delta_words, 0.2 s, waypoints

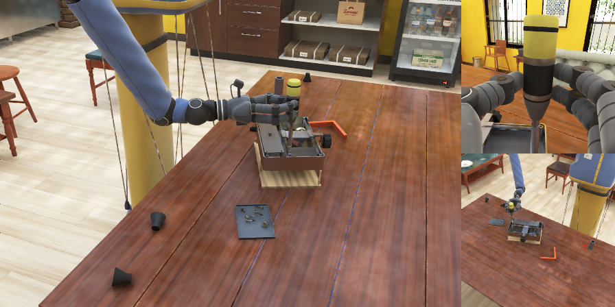R 169 493 1176, 100 -5 7, 7 1 -100, 31, tips 0 -27 176, 15 26 178, -15 26 177. Base. Camera 757, 0 48 87, 100 -1 0

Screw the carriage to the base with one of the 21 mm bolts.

R left 1 down 3 tipaway 0 close 14t500521492i500484495m500484495 B500500500
